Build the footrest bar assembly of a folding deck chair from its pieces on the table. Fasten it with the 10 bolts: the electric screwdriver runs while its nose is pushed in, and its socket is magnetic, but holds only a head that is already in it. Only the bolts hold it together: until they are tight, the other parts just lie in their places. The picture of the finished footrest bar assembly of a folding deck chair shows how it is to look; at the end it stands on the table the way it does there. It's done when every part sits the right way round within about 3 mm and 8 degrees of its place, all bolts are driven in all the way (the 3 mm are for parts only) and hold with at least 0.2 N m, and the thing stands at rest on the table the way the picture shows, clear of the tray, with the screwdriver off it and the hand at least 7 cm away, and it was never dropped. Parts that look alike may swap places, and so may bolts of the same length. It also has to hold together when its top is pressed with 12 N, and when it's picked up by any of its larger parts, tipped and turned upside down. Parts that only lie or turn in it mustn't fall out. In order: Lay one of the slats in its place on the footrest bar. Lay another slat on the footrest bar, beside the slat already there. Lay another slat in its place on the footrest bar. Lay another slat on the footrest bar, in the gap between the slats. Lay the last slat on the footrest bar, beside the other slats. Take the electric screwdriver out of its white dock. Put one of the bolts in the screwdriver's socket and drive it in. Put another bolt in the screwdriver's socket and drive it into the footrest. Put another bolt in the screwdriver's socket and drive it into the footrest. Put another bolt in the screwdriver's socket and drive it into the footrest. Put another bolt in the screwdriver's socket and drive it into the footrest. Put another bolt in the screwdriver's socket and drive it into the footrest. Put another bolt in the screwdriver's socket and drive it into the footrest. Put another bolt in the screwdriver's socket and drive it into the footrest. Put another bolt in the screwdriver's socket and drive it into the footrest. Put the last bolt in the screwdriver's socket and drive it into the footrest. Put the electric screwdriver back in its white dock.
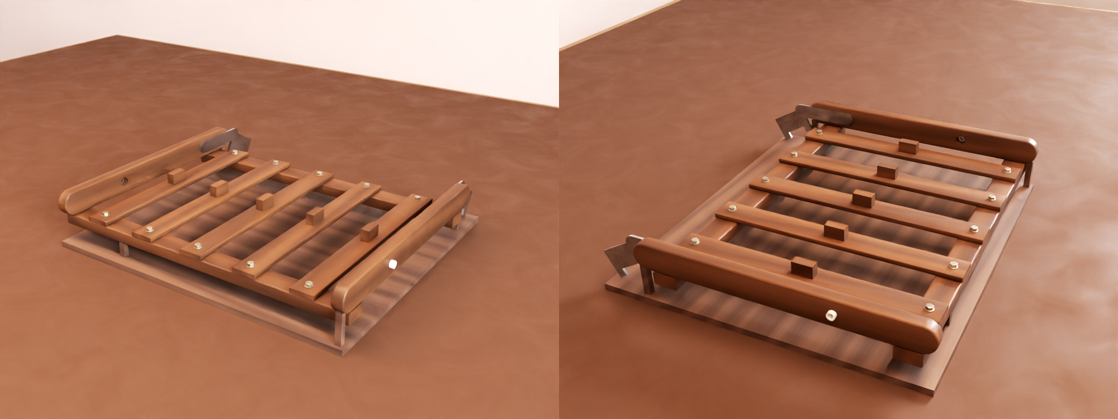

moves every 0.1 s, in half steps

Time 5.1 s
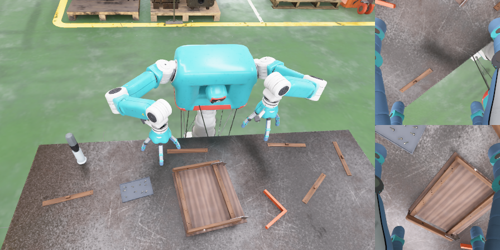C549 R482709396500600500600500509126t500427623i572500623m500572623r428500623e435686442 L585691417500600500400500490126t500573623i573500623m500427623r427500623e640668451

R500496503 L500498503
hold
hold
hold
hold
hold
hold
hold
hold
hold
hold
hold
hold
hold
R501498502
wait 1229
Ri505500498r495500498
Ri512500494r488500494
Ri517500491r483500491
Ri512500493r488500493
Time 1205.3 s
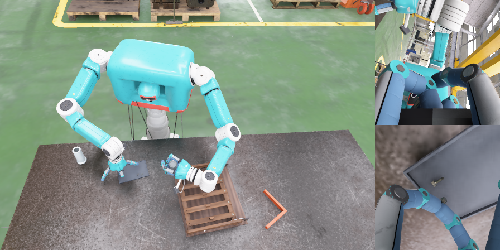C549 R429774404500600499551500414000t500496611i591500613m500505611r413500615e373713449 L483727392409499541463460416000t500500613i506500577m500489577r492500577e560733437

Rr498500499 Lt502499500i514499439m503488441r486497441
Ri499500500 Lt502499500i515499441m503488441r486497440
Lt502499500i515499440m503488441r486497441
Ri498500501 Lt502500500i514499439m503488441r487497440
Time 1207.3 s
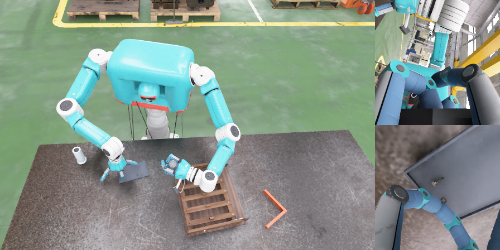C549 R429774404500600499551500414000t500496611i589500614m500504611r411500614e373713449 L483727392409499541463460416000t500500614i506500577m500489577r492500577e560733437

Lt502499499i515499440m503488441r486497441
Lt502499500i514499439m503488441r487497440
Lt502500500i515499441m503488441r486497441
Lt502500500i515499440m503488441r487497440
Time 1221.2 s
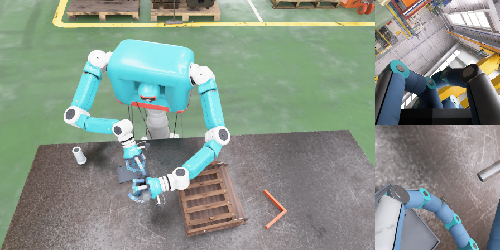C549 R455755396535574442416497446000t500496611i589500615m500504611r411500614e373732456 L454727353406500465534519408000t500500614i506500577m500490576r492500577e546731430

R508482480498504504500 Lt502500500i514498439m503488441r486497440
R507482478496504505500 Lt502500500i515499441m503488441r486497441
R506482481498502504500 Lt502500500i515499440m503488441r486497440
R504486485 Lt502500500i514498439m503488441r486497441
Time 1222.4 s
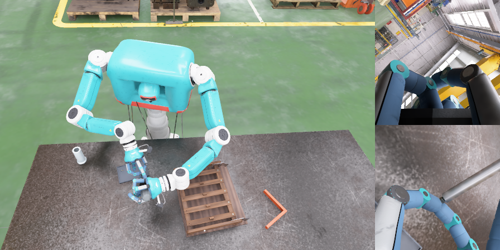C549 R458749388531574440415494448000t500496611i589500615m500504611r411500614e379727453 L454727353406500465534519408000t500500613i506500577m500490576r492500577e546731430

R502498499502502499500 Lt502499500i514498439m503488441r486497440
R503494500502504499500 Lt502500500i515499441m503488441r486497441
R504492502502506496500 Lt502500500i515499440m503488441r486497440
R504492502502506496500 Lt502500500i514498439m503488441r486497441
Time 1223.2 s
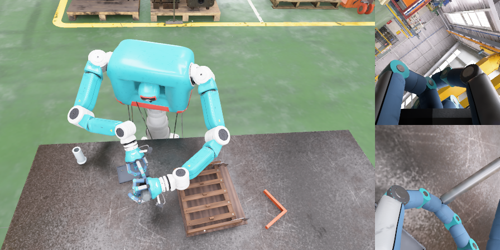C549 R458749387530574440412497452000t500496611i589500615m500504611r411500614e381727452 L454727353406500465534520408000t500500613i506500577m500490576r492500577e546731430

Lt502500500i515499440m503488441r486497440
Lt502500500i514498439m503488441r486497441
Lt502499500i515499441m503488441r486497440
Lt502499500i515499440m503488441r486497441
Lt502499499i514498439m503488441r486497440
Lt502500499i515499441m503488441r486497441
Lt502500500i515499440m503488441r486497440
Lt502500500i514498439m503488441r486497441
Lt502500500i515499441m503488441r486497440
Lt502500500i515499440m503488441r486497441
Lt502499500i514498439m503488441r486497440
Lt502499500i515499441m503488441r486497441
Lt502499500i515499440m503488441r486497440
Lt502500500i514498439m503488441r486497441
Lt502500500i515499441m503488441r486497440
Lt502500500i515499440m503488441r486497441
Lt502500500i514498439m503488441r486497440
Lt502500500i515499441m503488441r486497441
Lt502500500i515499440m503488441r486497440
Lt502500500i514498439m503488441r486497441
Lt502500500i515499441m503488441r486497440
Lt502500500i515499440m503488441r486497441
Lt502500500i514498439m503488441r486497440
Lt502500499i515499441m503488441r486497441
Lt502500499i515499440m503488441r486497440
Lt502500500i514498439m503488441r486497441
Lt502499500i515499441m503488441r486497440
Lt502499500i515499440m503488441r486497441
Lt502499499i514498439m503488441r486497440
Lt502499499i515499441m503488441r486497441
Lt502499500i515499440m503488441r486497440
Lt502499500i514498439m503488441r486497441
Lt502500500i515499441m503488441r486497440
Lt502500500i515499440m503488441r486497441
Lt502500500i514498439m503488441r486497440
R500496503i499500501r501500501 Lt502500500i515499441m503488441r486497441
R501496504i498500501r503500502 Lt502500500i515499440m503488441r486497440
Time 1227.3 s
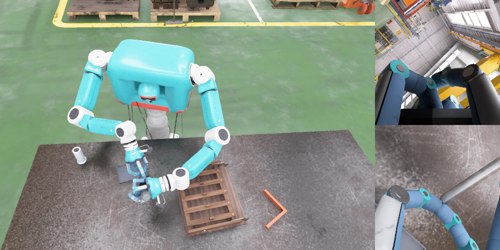C549 R458749388530574440412497452000t500496612i585500617m500504612r415500617e380727453 L454727353406500465534520408000t500500613i506500577m500490576r492500577e546731430

R498498504i501500499r498500499 Lt502499500i515499441m503488441r486497441
Ri503500498m500498498r496500497 Lt502499500i515499440m503488441r486497440
R499498506i504500497r495500497 Lt502499499i514498439m503488441r486497441
R499500506t500502499i504500497m500498499r496500497 Lt502500499i515499441m503488441r486497440
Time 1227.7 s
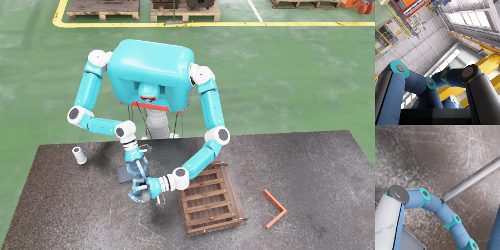C549 R458749388530574440412497452000t500496611i588500615m500504611r412500615e380727453 L454727353406500465534519408000t500499613i506500577m500490576r492500577e546731430

R499500506i504500498 Lt502500500i515499440m503488441r486497441
R500502507500498503500i503500498r497500498 Lt502500500i514498439m503488441r486497440
R499502508496492505500i502500499m500498499 Lt502500500i515499441m503488441r486497441
R497502507496492505500i502500498 Lt502500500i515499440m503488441r486497440
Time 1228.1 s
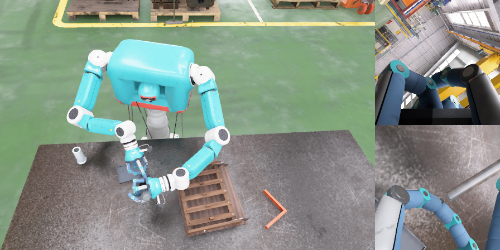C549 R458750389530574440414494449000t500496612i591500613m500504612r408500612e379728453 L454727353406500465534519408000t500500613i506500577m500490576r492500577e546731430

Rr499500499 Lt502500500i514498439m503488441r486497441
Rr498500498 Lt502500500i515499441m503488441r486497440
Lt502499500i515499440m503488441r486497441
Rr499500499 Lt502499500i514498439m503488441r486497440
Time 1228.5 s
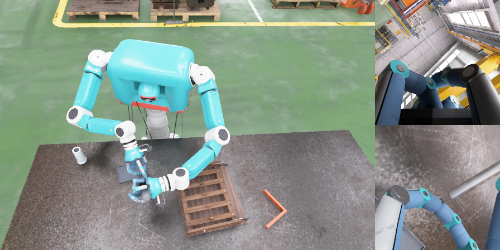C549 R457751389530574440414494449000t500496612i591500613m500504612r407500611e379728453 L454727353406500465534519408000t500499614i506500577m500490576r492500577e546731430

Lt502499500i515499441m503488441r486497441
Lt502500500i515499440m503488441r486497440
Ri504500497 Lt502500500i514498439m503488441r486497441
Rm500499499 Lt502500500i515499441m503488441r486497440
Lt502500500i515499440m503488441r486497441
Lt502500500i514498439m503488441r486497440
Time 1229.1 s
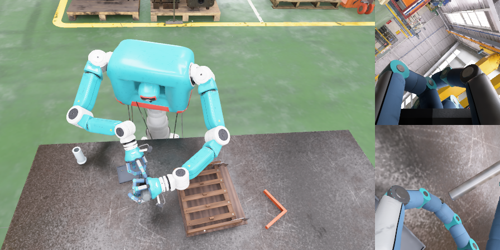C549 R458751389530574440414494449000t500496612i594500611m500505612r407500611e379728453 L454727353406500465534519408000t500500614i506500577m500490576r492500577e546731430

Lt502500500i515499441m503488441r486497441
Lt502500500i515499440m503488441r486497440
Lt502500500i514498439m503488441r486497441
Lt502500500i515499441m503488441r486497440
Lt502500500i515499440m503488441r486497441
Lt502500500i514498439m503488441r486497440
Lt502500500i515499441m503488441r486497441
Lt502500500i515499440m503488441r486497440
Lt502500499i514498439m503488441r486497441
Lt502500499i515499441m503488441r486496440
Lt502500500i515499440m503488441r486497441
Lt502499500i514498439m503488441r486496440
Lt502499500i515499441m503488441r486497441
Lt502499499i515499440m503488441r486496440
Lt502499499i514498439m503488441r486497441
Lt502499500i515499441m503488441r486496440
Lt502500500i515499440m503488441r486497441
Lt502500500i514498439m503488441r486496440
Lt502500500i515499441m503488441r486497441
Lt502500500i515499440m503488441r486496440
Lt502499500i514498439m503488441r486497441
Lt502499500i515499441m503488441r486496440
Lt502499500i515499440m503488441r486497441
Lt502500500i514498439m503488441r486496440
Lt502500500i515499441m503488441r486497441
Lt502500500i515498440m503488441r486496440
Lt502500500i514498439m503488441r486497441
Lt502500500i515499441m503488441r486496440
Lt502500500i515498440m503488441r486497441
Lt502500500i514498439m503488441r486496440
Lt502500500i515499441m503488441r486497441
Lt502500500i515498440m503488441r486496440
Lt502500500i514498439m503488441r486497441
Lt502500500i515499441m503488441r486496440
Lt502500500i515498440m503488441r486497441
Lt502500500i514498439m503488441r486496440
Lt502500500i515499441m503488441r486497441
Lt502500500i515498440m503488441r486496440
Lt502500500i514498439m503488441r486497441
Lt502500500i515499441m503488441r486496440
Lt502500499i515498440m503488441r486497441
Lt502500499i514498439m503488441r486496440
Lt502500500i515499441m503488441r486497441
Lt502499500i515498440m503488441r486496440
Lt502499500i514498439m503488441r486497441
Lt502499499i515499441m503488441r486496440
Lt502499499i515498440m503488441r486497441
Lt502499500i514498439m503488441r486496440
Lt502499500i515499441m503488441r486497441
Lt502500500i515498440m503488441r486496440
Lt502500500i514498439m503488441r486497441
Lt502500500i515499441m503488441r486496440
Lt502500500i515498440m503488441r486497441
Lt502500500i514498439m503488441r486496440
Lt502500500i515499441m503488441r486497441
Lt502500500i515498440m503488441r486496440
Lt502500500i514498439m503488441r486497441
Lt502499500i515499441m503488441r486496440
Lt502499500i515498440m503488441r486497441
Lt502499499i514498439m503488441r486496440
Lt502500499i515499441m503488441r486497441
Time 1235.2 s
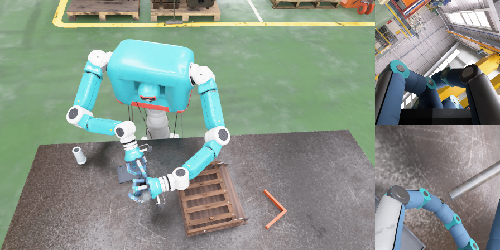C549 R458751389530574440414494449000t500496612i594500611m500505612r407500611e379728453 L454727353406500465534519408000t500500613i506500577m500490576r492500577e546731430

Lt502500500i515498440m503488441r486496440
Lt502500500i514498439m503488441r486497441
Lt502500500i515499441m503488441r486496440
Lt502500500i515498440m503488441r486497441
Lt502500500i514498439m503488441r486496440
Lt502500500i515499441m503488441r486497441
Lt502500500i515498440m503488441r486496440
Lt502499500i514498439m503488441r486497441
Lt502499500i515499441m503488441r486496440
Lt502499500i515498440m503488441r486497441
Lt502500500i514498439m503488441r486496440
Lt502500500i515499441m503488441r486497441
Lt502500500i515498440m503488441r486496440
Lt502500500i514498439m503488441r486497441
Lt502500500i515499441m503488441r486496440
Lt502500500i515498440m503488441r486497441
Lt502500500i514498439m503488441r486496440
Lt502500500i515498441m503488441r486497441
Lt502500500i515498440m503488441r486496440
Lt502500500i514498439m503488441r486497441
Lt502500500i515498441m503488441r486496440
Lt502500499i515498440m503488441r486497441
R503496500t500503497m500495497 Lt502500499i514498439m503488441r486496440
R503492498498502504500t500504496i499500500m500494496r502500502 Lt502500500i515498441m503488441r486497441
R505488497497504507500i499500501r503500502 Lt502499500i515498440m503488441r486496440
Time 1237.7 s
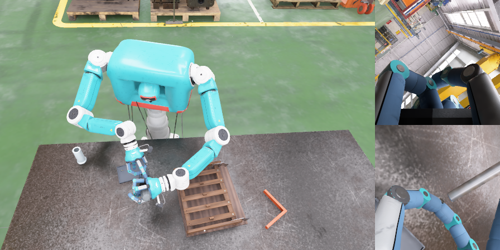C549 R458750389529574439414492449000t500496612i594500611m500504612r407500611e380727453 L454727353406500465534519408000t500500613i506500577m500490576r492500577e546731430

R502486496r504500503e509484491 Lt502499500i514498439m503488441r486497441
R501488494500502503500r502500501 Lt502499499i515498441m503488441r486496440
Rr501500501 Lt502499500i515498440m503488441r486497441
R502494499 Lt502499500i514498439m503488441r486496440
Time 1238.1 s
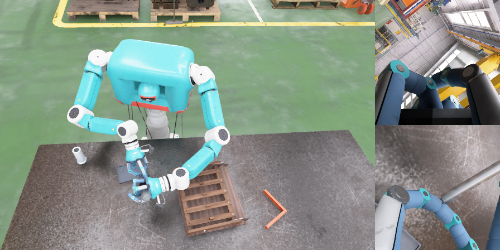C549 R458749387526575439414490451000t500496611i593500612m500504611r410500613e381725452 L454727353406500465534519408000t500500613i506500577m500490576r492500577e546731430

R499494498r501500501 Lt502500500i515498441m503488441r486497441
R498496497i499500500 Lt502500500i515498440m503488441r486496440
R498498497 Lt502500500i514498439m503488441r486497441
R500498497499502498500 Lt502500500i515498441m503488441r486496440
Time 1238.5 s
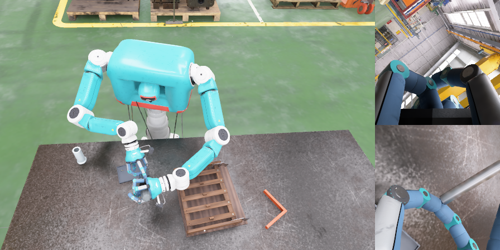C549 R458749387526575439414490451000t500496611i591500613m500504611r411500614e381725452 L454727353406500465534520408000t500500614i506500577m500490576r492500577e546731430

R501496502500504497500i498500502 Lt502500500i515498440m503488441r486497441
R502494503500504497500 Lt502500500i514498439m503488441r486496440
R504494502502506496500 Lt502500500i515498441m503488441r486497441
Ri499500500 Lt502500500i515498440m503488441r486496440
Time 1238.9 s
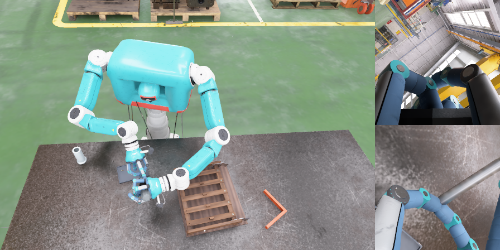C549 R458749387526575439412493454000t500496611i590500614m500504611r411500614e382726452 L454727353406500465534520408000t500500614i506500577m500490576r492500577e546731430

Ri502500498 Lt502500500i514498439m503488441r486497441
R502496503i502500498 Lt502500499i515498441m503488441r486496440
Ri499500500 Lt502499499i515498440m503488441r486497441
Lt502499499i514498439m503488441r486496440
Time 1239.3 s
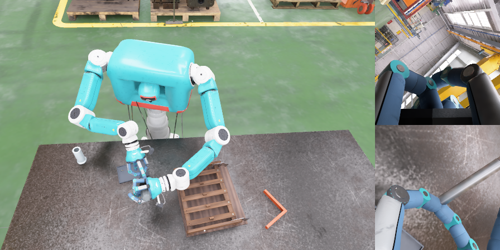C549 R458749387526575439411493454000t500496611i589500614m500504611r411500614e382726452 L454727353406501466534520408000t500500613i506500577m500490576r492500577e546731430

Lt502499500i515498441m503488441r486497441
Lt502499500i515498440m503488441r486496440
Lt502499500i514498439m503488441r486497441
Lt502500500i515498441m503488441r486496440
Lt502500500i515498440m503488441r486497441
Lt502500500i514498439m503488441r486496440
Lt502500500i515498441m503488441r486497441
Lt502500500i515498440m503488441r486496440
L500496503t502500500i514498439m503488441r486497441
Lt502500500i515498441m503488441r486496440
Lt502499500i515498440m503488441r486497441
Lt502499500i514498439m503488441r486496440
Lt502499499i515498441m503488441r486497441
Lt502500499i515498440m503488441r486496440
Lt502500500i514498439m503488441r486497441
Lt502500500i515498441m503488441r486496440
Lt502500500i515498440m503488441r486497441
Lt502500500i514498439m503488441r486496440
Lt502500500i515498441m503488441r486497441
Lt502499500i515498440m503488441r486496440
Lt502499500i514498439m503488441r486497441
Lt502499500i515498441m503488441r486496440
Lt502500499i515498440m503488441r486497441
Lt502500499i514498439m503488441r486496440
Lt502500500i515498441m503488441r486497441
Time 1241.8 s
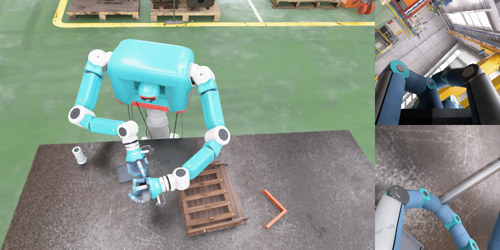C549 R458749387526575439411493454000t500496611i588500614m500504611r411500614e382726452 L454727353406501466534520408000t500499613i506500577m500490576r492500577e546730430

Lt502500500i515498440m503488441r486496440
Lt502500500i514498439m503488441r486497441
Lt502499500i515498441m503488441r486496440
Lt502499500i515498440m503488441r486497441
Lt502499500i514498439m503488441r486496440
Lt502499499i515498441m503488441r486497441
Lt502500499i515498440m503488441r486496440
Lt502500500i514498439m503488441r486497441
Lt502500500i515498441m503488441r486496440
Lt502500500i515498440m503488441r486497441
Lt502499500i514498439m503488441r486496440
Lt502499500i515498441m503488441r486497441
Lt502499500i515498440m503488441r486496440
Rt500505496 Lt502500500i514498439m503488441r486497441
Lt502500500i515498441m503488441r486496440
Lt502500500i515498440m503488441r486497441
Lt502500500i514498439m503488441r486496440
Lt502500500i515498441m503488441r486497441
Lt502500500i515498440m503488441r486496440
Lt502500500i514498439m503488441r486497441
Lt502500500i515498441m503488441r486496440
Lt502500499i515498440m503488441r486497441
Lt502500499i514498439m503488441r486496440
Lt502499500i515498441m503488441r486497441
Lt502499500i515498440m503488441r486496440
Lt502499500i514498439m503488441r486497441
Lt502499499i515498441m503488441r486496440
Lt502500500i515498440m503488441r486497441
Lt502500500i514498439m503488441r486496440
Lt502500500i515498441m503488441r486497441
Lt502500500i515498440m503488441r486496440
Lt502499500i514498439m503488441r486497441
Lt502499500i515498441m503488441r486496440
Lt502499500i515498440m503488441r486497441
Lt502500499i514498439m503488441r486496440
Lt502500499i515498441m503488441r486497441
Lt502500500i515498440m503488441r486496440
Lt502500500i514498439m503488441r486497441
Lt502500500i515498441m503488441r486496440
Lt502500500i515498440m503488441r486497441
Lt502499500i514498439m503488441r486496440
Lt502499500i515498441m503488441r486497441
Lt502499500i515498440m503488441r486496440
Lt502500500i514498439m503488441r486497441
Lt502500499i515498441m503488441r486496440
Lt502500499i515498440m503488441r486497441
Lt502500500i514498439m503488441r486496440
Lt502500500i515498441m503488441r486497441
Lt502499500i515498440m503488441r486496440
Lt502499500i514498439m503488441r486497441
Lt502499500i515498441m503488441r486496440
Lt502499500i515498440m503488441r486497441
Lt502499499i514498439m503488441r486496440
Lt502500499i515498441m503488441r486497441
Lt502500500i515498440m503488441r486496440
Lt502500500i514498439m503488441r486497441
Lt502500500i515498441m503488441r486496440
Lt502500500i515498440m503488441r486497441
Lt502500500i514498439m503488441r486496440
Lt502499500i515498441m503488441r486497441
Lt502499500i515498440m503488441r486496440
Lt502499500i514498439m503488441r486497441
Lt502500500i515498441m503488441r486496440
Lt502500500i515498440m503488441r486497441
Lt502500500i514498439m503488441r486496440
Lt502500500i515498441m503488441r486497441
Lt502500500i515498440m503488441r486496440
Lt502500500i514498439m503488441r486497441
Lt502500500i515498441m503488441r486496440
Lt502500500i515498440m503488441r486497441
Lt502500499i514498439m503488441r486496440
Lt502500499i515498441m503488441r486497441
Lt502499500i515498440m503488441r486496440
Lt502499500i514498439m503488441r486497441
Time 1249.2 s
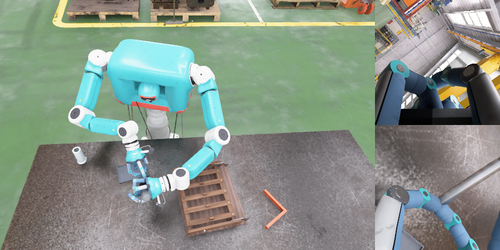C549 R458749387526575439411493454000t500496611i588500614m500504611r411500614e382726452 L454727353406501466534520408000t500500614i506500577m500490576r492500577e546731430

Lt502499500i515498441m503488441r486496440
Lt502499499i515498440m503488441r486497441
Lt502500500i514498439m503488441r486496440
Lt502500500i515498441m503488441r486497441
Lt502500500i515498440m503488441r486496440
Lt502500500i514498439m503488441r486497441
Lt502499500i515498441m503488441r486496440
Lt502499500i515498440m503488441r486497441
Lt502499499i514498439m503488441r486496440
Lt502500499i515498441m503488441r486497441
Lt502500500i515498440m503488441r486496440
Lt502500500i514498439m503488441r486497441
Lt502500500i515498441m503488441r486496440
Lt502499500i515498440m503488441r486496441
Lt502499500i514498439m503488441r486496440
Rm500495497 Lt502499500i515498441m503488441r486496441
Lt502500500i515498440m503488441r486496440
Lt502500500i514498439m503488441r486496441
Lt502500500i515498441m503488441r486496440
Lt502500500i515498440m503488441r486496441
Lt502500500i514498439m503488441r486496440
Lt502500500i515498441m503488441r486496441
Lt502500500i515498440m503488441r486496440
Rt500503498m500497498 Lt502500499i514498439m503488441r486496441
Rt500501500m500499500 Lt502500499i515498441m503488441r486496440
Rt500499500m500501500 Lt502500500i515498440m503488441r486496441
Rt500497500m500503500 Lt502499500i514498439m503488441r486496440
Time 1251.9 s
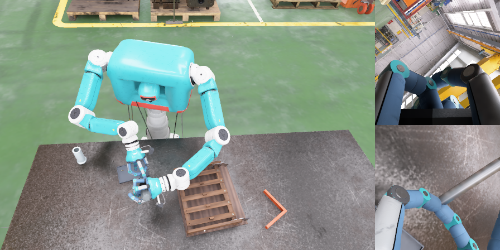C549 R458749387526575439411493454000t500495612i588500614m500505612r411500614e382726452 L454727353406501466534519408000t500500613i506500577m500490576r492500577e546731430

Rt500495500m500504500 Lt502499500i515498441m503488441r486496441
Rt500495500m500505500 Lt502499499i515498440m503488441r486496440
Rm500505500 Lt502499499i514498439m503488441r486496441
Lt502499500i515498441m503488441r486496440
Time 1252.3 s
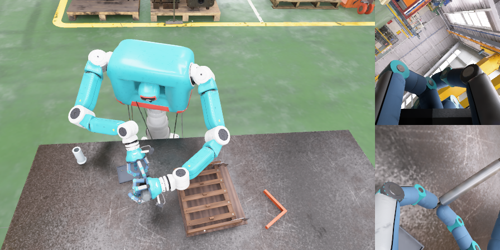C549 R459749387526575439411493454005t500490612i588500614m500509611r411500614e382726452 L454727353406500466534519408000t500499613i506500577m500490576r492500577e546731430

R500496503m500504501 L501494502t502500500i515498440m504488441r486496441
R499496508 L502490496t502500500i514498439m504488441r486496440
R495498518 L507484493499500498500t502500500i515498441m504488441r486496441
R491500526501498502500i503500498m500499500r497500498 L512476496495504496500t502500500i515498440m504488441r486496440
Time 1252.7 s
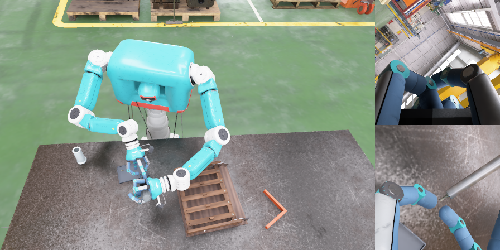C549 R458749389526575439411493454009t500490612i588500614m500512612r411500614e381726452 L455725352406501466533518408000t500500613i506500577m500490576r492500576e546730430

R490500531500494507500i505500497r495500496 L522468504488508494500t502499500i514498439m504488441r486496441
R490502531500484514500i506500496r495500496 L531462517478514489500t502499500i515498441m504488441r486496440
R488508528502470523500i505500497r497500497 L542462532470520485500t502499500i515498440m504488441r486496441
R491512521503456532500m500499500r497500497e481466491 L553466548462526485500t502500500i514498439m504488441r486496440
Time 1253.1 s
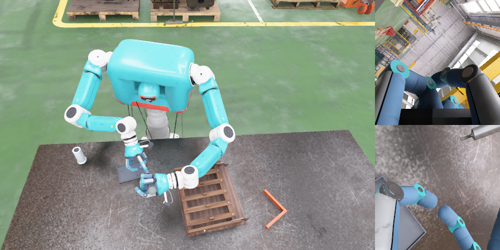C549 R455751395525578444422482440007t500490612i595500609m500510612r407500611e377726453 L462718357403503477522498403000t500499614i506500577m500490576r492500576e551726429

R491514516503446539500i501500499r497500497 L561472560456532487500t502500500i515498441m504488441r486496441
R491518511503440542500i501500499r498500498 L564480567453534492500t502500500i515498440m504488441r486496440
R492522510503436542500 L565492569452534497500t502500500i514498439m504488441r486496441
R491522509504432541500 L568504569451534503500t502500500i515498441m504488441r486496440
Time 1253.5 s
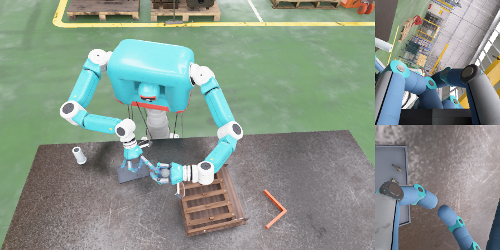C549 R454756398522587456466465413006t500490612i595500610m500510612r408500612e375717450 L476716372400504500498463407000t500500614i506500577m500490576r492500576e561727434

R491522509505430538500r496500496 L568514565451534507500t502500500i515498440m504488441r486496441
R491524509507428534500i502500498 L560524561456530511500t502500500i514498439m504488441r486496440
R492524510507426531500 L548530552464526511500t502500500i515498441m504488441r486496441
R492522510507426527500 L538532540472520510500t502500500i515498440m504488441r486496440
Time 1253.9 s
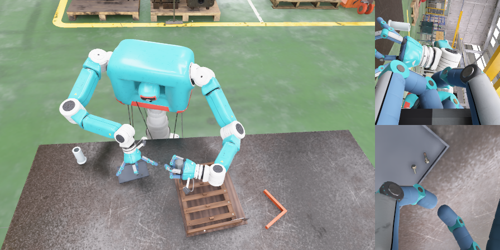C549 R452762400519594472526468409006t500490612i595500610m500510612r408500612e377712448 L488722384402500520485436425000t500500614i506500577m500490576r492500576e566733440

R494522509507426524500 L524530524481514508500t502500500i514498439m504488441r486496441
R496524508508428521500 L509524513491508504500t502500500i515498441m504488441r486496440
R497524507507436517500 L502514506t502500500i515498440m504488441r486496441
R497522507504448512500e515496497 L499506506t502500500i514498439m504488441r486496440
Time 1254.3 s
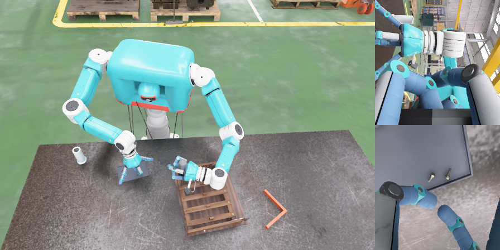C549 R451768401515598486571480433006t500490612i594500610m500510612r408500612e381711447 L490727386403498524483431429000t500500614i506500577m500490576r492500576e566736441

R496516505503464508500 L500502503499500498500t502500500i515498441m504488441r486496441
R498510504503480505500 L500500503t502500499i515498440m504488441r486496440
R500506503501490502500 Lt502500499i514498439m504488441r486496441
Lt502500500i515498441m504488441r486496440
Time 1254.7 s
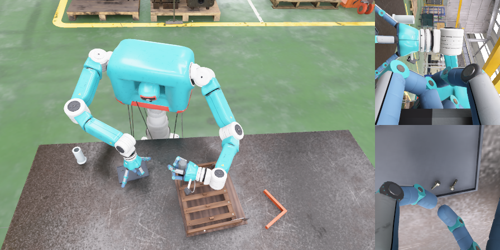C549 R450771402514598490581483443006t500490612i594500610m500510612r408500612e383711447 L490728387403498524483431430000t500500613i506500577m500490576r492500576e565736442

R498498501 Lt502499500i515498440m504488441r486496441
Lt502499500i514498439m504488441r486496440
Lt502499499i515498441m504488441r486496441
Lt502499499i515498440m504488441r486496440
Lt502499500i514498439m504488441r486496441
Lt502500500i515498441m504488441r486496440
Lt502500500i515498440m504488441r486496441
Lt502500500i514498439m504488441r486496440
Lt502499500i515498441m504488441r486496441
Lt502499500i515498440m504488441r486496440
Lt502499500i514498439m504488441r486496441
Lt502500500i515498441m504488441r486496440
Lt502500500i515498440m504488441r486496441
Lt502500500i514498439m504488441r486496440
Lt502500500i515498441m504488441r486496441
Lt502500500i515498440m504488441r486496440
Lt502500500i514498439m504488441r486496441
Lt502500500i515498441m504488441r486496440
Lt502500500i515498440m504488441r486496441
Lt502500500i514498439m504488441r486496440
Lt502500500i515498441m504488441r486496441
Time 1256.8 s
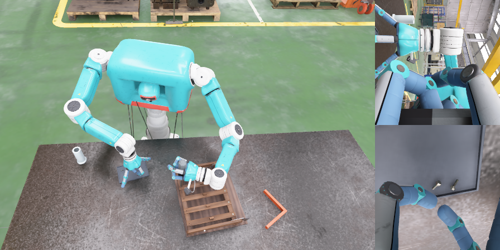C549 R450771402514598490580482443006t500490612i594500610m500510612r408500612e382711447 L490728387403498524483431430000t500500614i506500577m500490576r492500576e565736442

Lt502500500i515498440m504488441r486496440
Lt502500500i514498439m504488441r486496441
Lt502500500i515498441m504488441r486496440
Lt502500500i515498440m504488441r486496441
Lt502500500i514498439m504488441r486496440
Lt502500499i515498441m504488441r486496441
Lt502500499i515498440m504488441r486496440
Lt502500500i514498439m504488441r486496441
Lt502499500i515498441m504488441r486496440
Lt502499500i515498440m504488441r486496441
Lt502499499i514498439m504488441r486496440
Lt502499499i515498441m504488441r486496441
Lt502499500i515498440m504488441r486496440
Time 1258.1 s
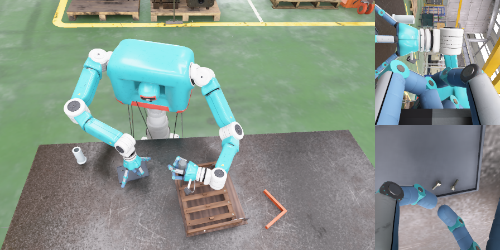C549 R450771402514598490580482443006t500490612i594500610m500510612r408500612e382711447 L490728387403498524483431430000t500499613i506500577m500490576r492500576e565736442

Lt502500500i514498439m504488441r486496441
Lt502500500i515498441m504488441r486496440
Lt502500500i515498440m504488441r486496441
Lt502499500i514498439m504488441r486496440
Lt502499500i515498441m504488441r486496441
Lt502499500i515498440m504488441r486496440
Lt502500499i514498439m504488441r486496441
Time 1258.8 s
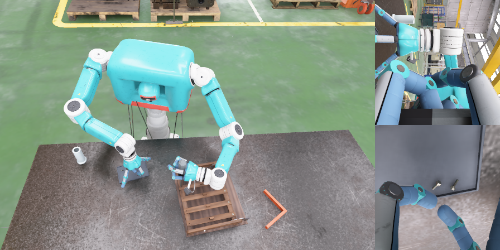C549 R450771402514598490580482443006t500490612i594500610m500510612r408500612e382711447 L490728387403498524483431430000t500499614i506500577m500490576r492500576e565736442

Lt502500499i515498441m504488441r486496440
Lt502500500i515498440m504488441r486496441
Lt502500500i514498439m504488441r486496440
Lt502500500i515498441m504488441r486496441
Lt502500500i515498440m504488441r486496440
Lt502500500i514498439m504488441r486496441
Lt502499500i515498441m504488441r486496440
Lt502499500i515498440m504488441r486496441
Lt502499500i514498439m504488441r486496440
Lt502500500i515498441m504488441r486496441
Lt502500500i515498440m504488441r486496440
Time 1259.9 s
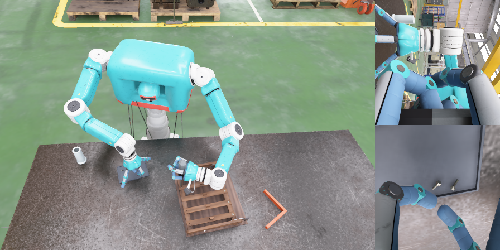C549 R450771402514598490580482443006t500490612i594500610m500510612r408500612e382711447 L490728387403498524483431430000t500499614i506500577m500490576r492500576e565736442

Lt502500500i514498439m504488441r486496441
Lt502500500i515498441m504488441r486496440
Lt502500500i515498440m504488441r486496441
Lt502500500i514498439m504488441r486496440
Lt502500500i515498441m504488441r486496441
Lt502500500i515498440m504488441r486496440
Lt502500500i514498439m504488441r486496441
Lt502500499i515498441m504488441r486496440
L500496500t502500499i515498440m504488441r486496441
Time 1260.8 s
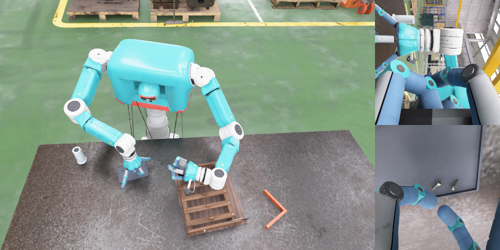C549 R450771402514598490580482443006t500490612i594500610m500510612r408500612e382711447 L490728387403498524483431430000t500500613i506500577m500490576r492500576e565736442

L500498500t502499500i514498439m504488441r486496440
L498500501t502499500i515498441m504488441r486496441
L500500503t502499500i515498440m504488441r486496440
L501500502t502499499i514498439m504488441r486496441
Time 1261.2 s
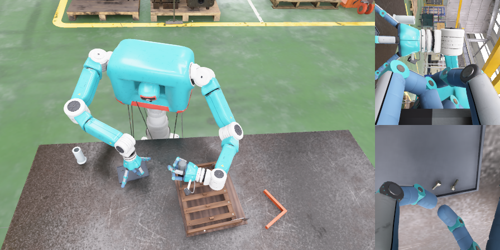C549 R450771402514598490580482443006t500490612i594500610m500510612r408500612e382711447 L490729386403498524483431430000t500500613i506500577m500490576r492500576e565737442

L501500502t502500500i515498441m504488441r486496440
L500500503t502500500i515498440m504488441r486496441
L500500503t502500500i514498439m504488441r486496440
L501500502499500498500t502500500i515498441m504488441r486496441
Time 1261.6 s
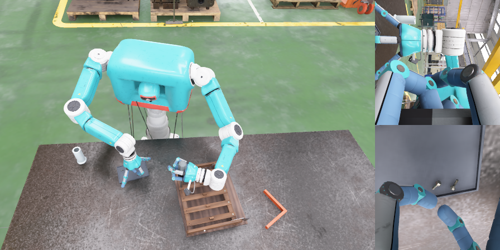C549 R450771402514598490580482443006t500490612i594500610m500510612r408500612e382711447 L490729386403499524483431430000t500500613i506500577m500490576r492500576e565737442

L501496502t502500500i515498440m504488441r486496440
Lt502499500i514498439m504488441r486496441
Lt502499500i515498441m504488441r486496440
Lt502499500i515498440m504488441r486496441
